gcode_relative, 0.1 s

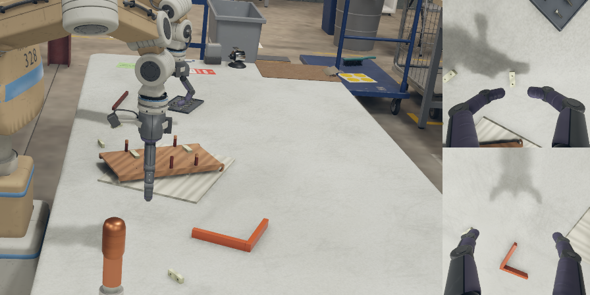R 370 -290 132, 0 0 -100, 0 100 0, 126, tips 0 -74 146, 0 74 147. L 452 403 59, 0 0 -100, 96 27 0, 34, tips 0 26 130, 0 -25 130. Base. Camera 319 -1655 739, 13 92 -36, 99 -11 9

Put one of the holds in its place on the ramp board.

T2 G91 G1 X-0.2 Y0.1 Z-2.2
